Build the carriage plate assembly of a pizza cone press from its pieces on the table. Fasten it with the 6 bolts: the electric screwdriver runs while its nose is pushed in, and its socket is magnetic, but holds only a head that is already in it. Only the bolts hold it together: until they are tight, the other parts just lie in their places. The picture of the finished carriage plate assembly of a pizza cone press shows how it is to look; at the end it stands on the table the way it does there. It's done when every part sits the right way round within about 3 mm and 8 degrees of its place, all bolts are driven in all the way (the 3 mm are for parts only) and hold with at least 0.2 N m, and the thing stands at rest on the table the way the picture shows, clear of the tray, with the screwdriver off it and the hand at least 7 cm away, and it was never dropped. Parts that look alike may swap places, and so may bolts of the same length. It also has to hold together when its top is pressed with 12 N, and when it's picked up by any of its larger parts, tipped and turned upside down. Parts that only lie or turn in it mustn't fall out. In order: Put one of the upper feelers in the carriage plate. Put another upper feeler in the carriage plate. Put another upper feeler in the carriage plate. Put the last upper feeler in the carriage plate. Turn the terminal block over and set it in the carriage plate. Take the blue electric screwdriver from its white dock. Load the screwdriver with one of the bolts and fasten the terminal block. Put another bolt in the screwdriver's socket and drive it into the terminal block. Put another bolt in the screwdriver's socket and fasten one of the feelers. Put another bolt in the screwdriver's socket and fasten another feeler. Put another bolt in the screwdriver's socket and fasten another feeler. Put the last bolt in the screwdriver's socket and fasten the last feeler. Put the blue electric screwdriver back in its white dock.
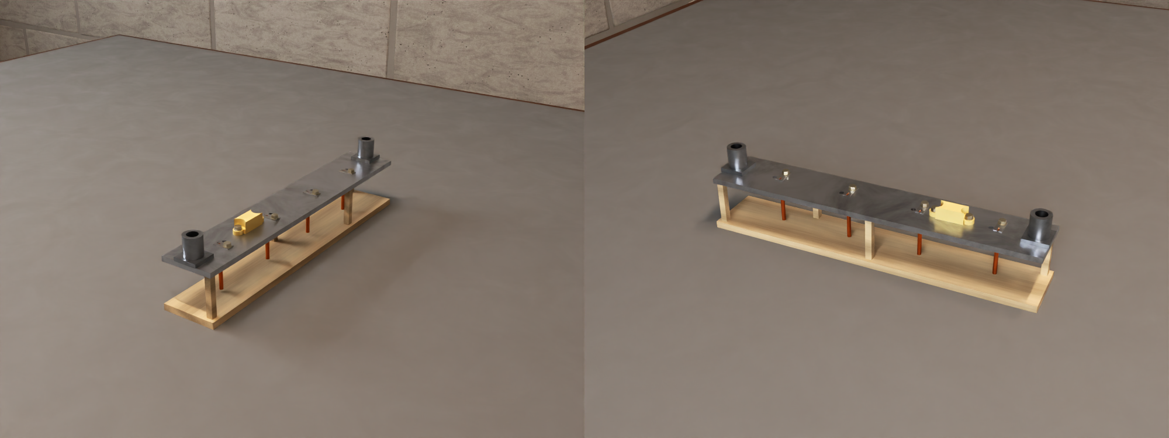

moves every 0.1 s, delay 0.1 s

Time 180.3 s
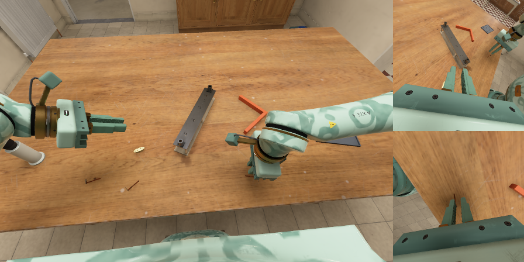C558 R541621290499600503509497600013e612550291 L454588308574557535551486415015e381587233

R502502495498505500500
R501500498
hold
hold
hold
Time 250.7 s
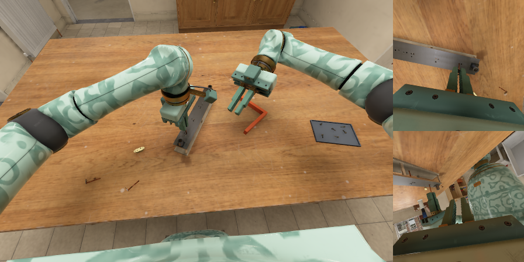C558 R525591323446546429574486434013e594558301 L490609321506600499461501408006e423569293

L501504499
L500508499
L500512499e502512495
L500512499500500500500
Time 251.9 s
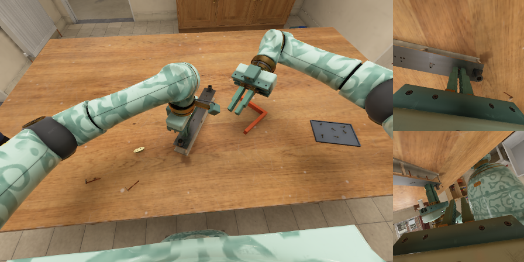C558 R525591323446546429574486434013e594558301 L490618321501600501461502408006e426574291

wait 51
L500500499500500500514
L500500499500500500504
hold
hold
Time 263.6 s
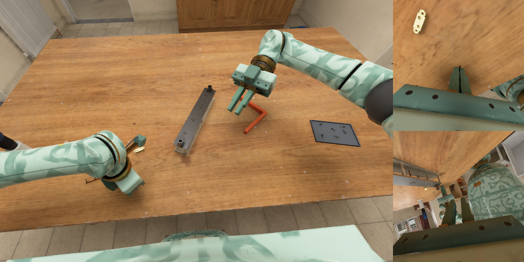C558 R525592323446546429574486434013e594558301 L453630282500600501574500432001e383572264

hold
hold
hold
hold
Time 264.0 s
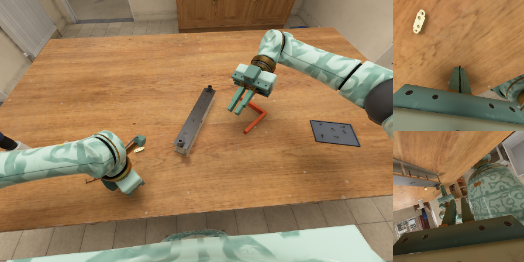C558 R525592323446546429574486434013e594558301 L453630282500600501574500432001e383572264

hold
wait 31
R500499500501500500500 L500499499
R499499500503501501500 L500496499500499500500
R496498501506502502500 L502490501499496499500
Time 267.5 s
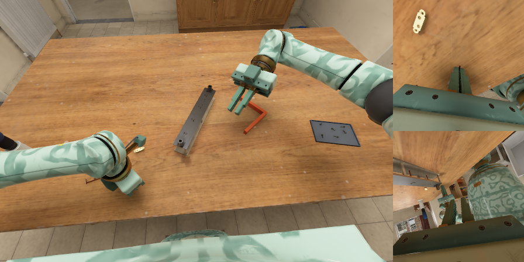C558 R525591323446547430574486434013e594558301 L453630282500600501574500432002e383572264

R493498502510502504500 L505484505498491497500
R491497504515503505500 L510481511497484494500
R490497505518504506500 L516480518496477492500
R489496505520505506500 L522480524494472491500e508496513
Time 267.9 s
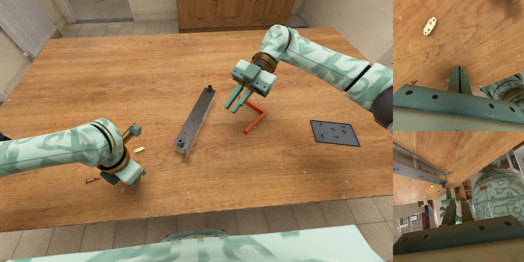C558 R522591324441555441572502430013e597559299 L456623286506600498584494447002e383569267

R489496505521505505500 L525482528492470490500
R488495506522504504500 L527484531490469490500
R489496506521503503500 L527484531490469491500
R490496506521503503500 L527484531489469492500
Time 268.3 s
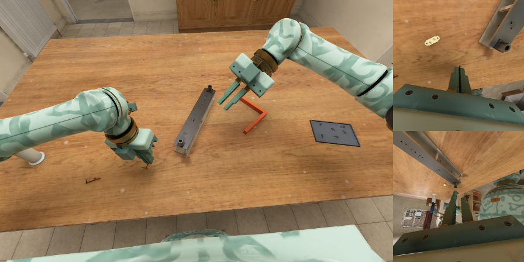C558 R517589327434566463567529431013e603560295 L467616298522597491597477489002e387567273

R489495505522503502500 L527483532487470492500
R489495505522503501500 L528483532486470492500
R490494506521502500500 L528483531485471492500
R490494506521502500505 L527484531484471493500
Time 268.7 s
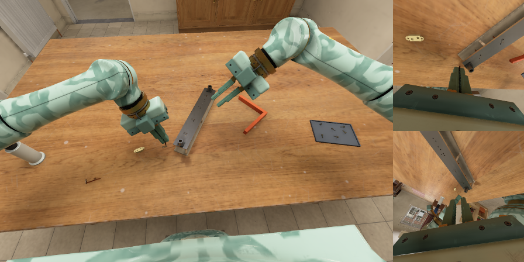C558 R512587329432572488564550441013e607560292 L479609312537592486588470537002e395565281

R490494506522502499500 L527484532482472494500
R491496506521502498500 L527483532481473494500e524497516
R490498506520502497497 L526483531480473495500
R489502506517502497500 L524484530480475496500
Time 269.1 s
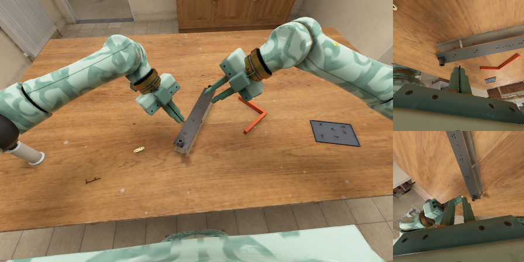C558 R508585332433574512564564457018e608559291 L490601326552583479563479575002e405562289

R489504505512501498500 L522484527482478496500
R492507504507501499500e495500503 L518487522485483497500
R494506502504501499500 L512492515490488498500
R496503500 L507496508494493499500
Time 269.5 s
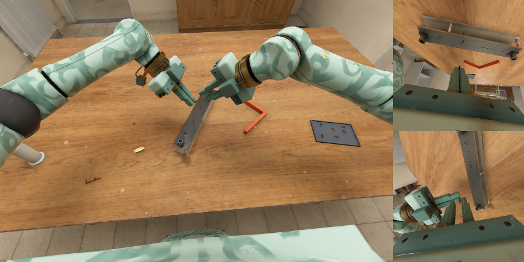C558 R504588334436573524565568467015e606560293 L498596337562574476538499593002e415559294

R498501499
hold
L500500499
hold
hold
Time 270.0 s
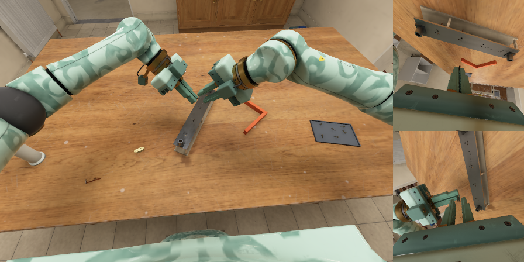C558 R503588334436573525565568467015e605560293 L499595338564573476534501594002e417559295

hold
hold
hold
hold
hold
hold
hold
hold
hold
L500499500
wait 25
R499501500
R498503501
R497504502
R496505502
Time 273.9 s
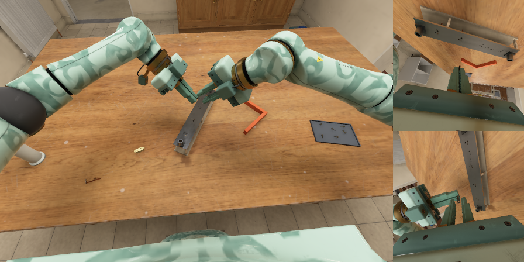C558 R503589335436573525565568467015e605560293 L499595338564573476534501594002e417559295

R496504501
R497502500
R499500500
R500500500
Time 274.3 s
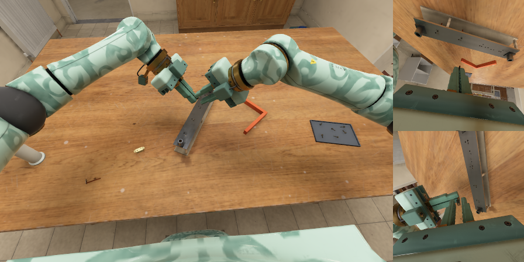C558 R501591335436573525565568467015e604561294 L499595338564573476534501594002e417559295

R500500500500500500485
hold
hold
R500499499
hold
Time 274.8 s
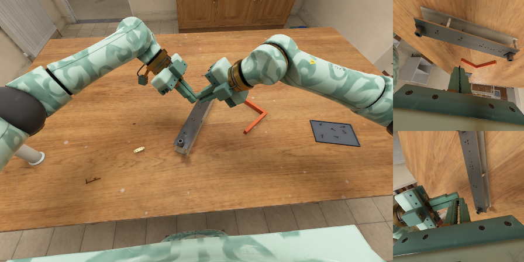C558 R501591335436573525565568467006e603562294 L499595338564573476534501594002e417559295

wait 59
L500500499500500500515
L500500499500500500511
hold
R501498499 L499498500
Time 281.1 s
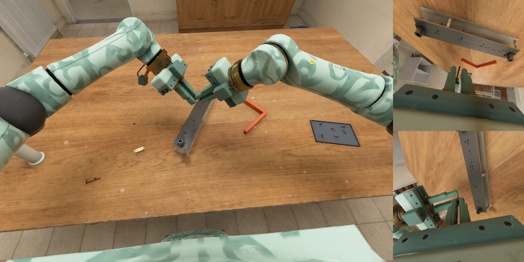C558 R501591335436573525565568467006e603561294 L499595338564573476534501594013e417559295

R503497499498502500500 L497495501
R505497502494505499500 L491493500502502500500
R506498505490510498500 L485494497505505500500
R506501511486515498500 L478498491510510501500
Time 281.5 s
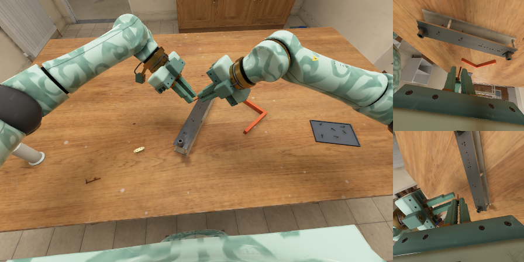C558 R503590336438575524564566460006e604561294 L497594338563573476536500593013e416558295

R507505517482520497500 L471503485515516501500
R506508521480523496500 L467508480519521502500
R505510522480525495500 L465512476520524503500
R505510523481527495500 L465514474520526503500
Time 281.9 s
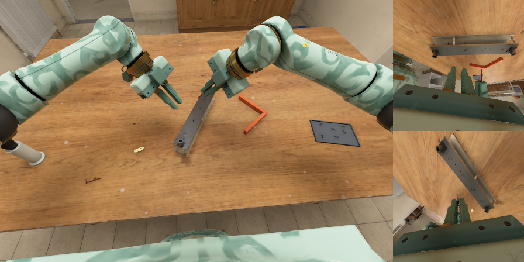C558 R506593344448583520549548427006e599559298 L485595332556580479557480580013e406559290

R505510522482527495500 L465515474520527503500
R505510523483527494500 L465515474519528504500
R505510523484528494500 L465515474518529504500
R505509523485529493500 L465515474517530504500e477509476
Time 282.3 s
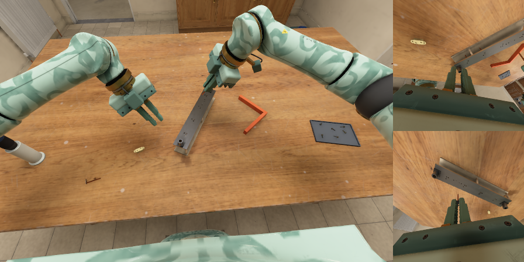C558 R508598354462591514518522404006e590557303 L470602321545588484583465544013e393562281

R505509522486529493500 L465515473516530505500
R504510520489527493500 L465514473515530506500
R504512516491525493500 L465514474514530506500
R503513510493520495500 L464514474512531506500
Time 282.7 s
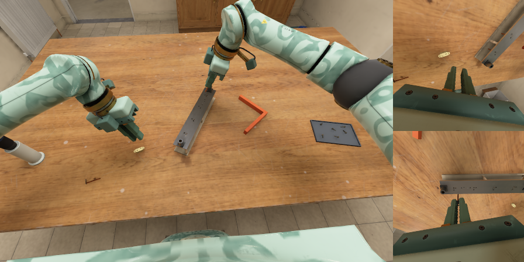C558 R510602363476597509478503402006e578554308 L455608309532594489594467496013e383564270

R502513505496513497500 L464514473511531507500
R502511502498507498500 L464514473511532507500
R501507500 L464513473510532507500
R500503499 L464514474508532508500
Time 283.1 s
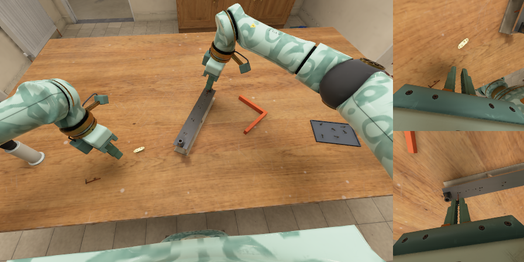C558 R511607365482598506462499408006e572555309 L440614298520598494584480449013e375564257

L464514474507532508500
R500500500 L468515477506530508500
L474516481505528508500
L482516487503522507500
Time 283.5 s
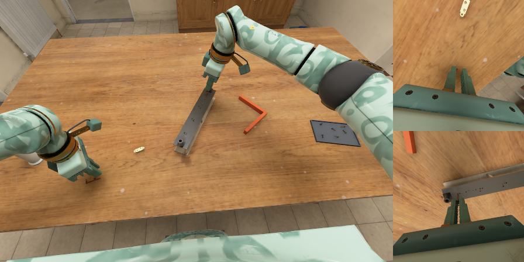C558 R511608365482598506462499408006e572556309 L426620288507600499555495416013e368560244

L490516493502515505500
L495514497501508502500
L498509499500503501500
L500504499
